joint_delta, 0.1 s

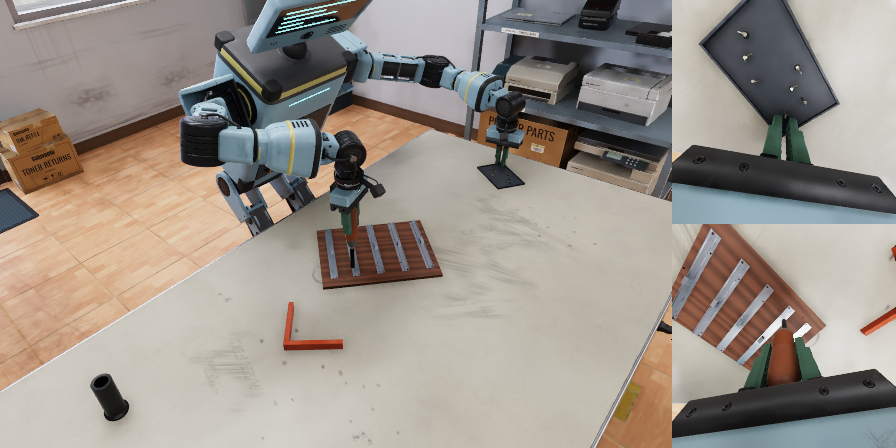R joints 138 42 -113 103 102 -77 42, 511 -219 148, -1 0 -100, 25 -97 0, 30. L joints 97 59 -74 69 81 -83 106, 557 507 22, -1 0 -100, -99 -14 1, 8. Torso joints 372. Base. Camera 1163 -927 851, -57 58 -59, 74 67 -5

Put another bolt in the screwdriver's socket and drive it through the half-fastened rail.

R496502498502498504500470 L495499500499499508497501 B500500500
